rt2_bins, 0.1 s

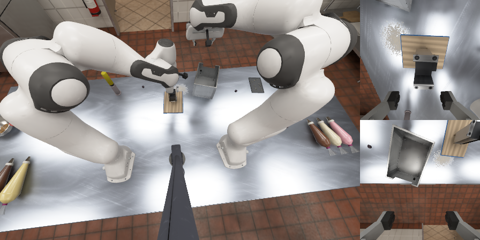R 599 -218 343, 0 0 -100, 0 100 0, 80. L 443 -3 197, 0 0 -100, -100 6 0, 64. Camera -102 -6 889, 39 -4 -92, -11 -99 0

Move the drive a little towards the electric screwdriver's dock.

0 128 128 128 128 128 128 0 126 126 125 128 127 126 51
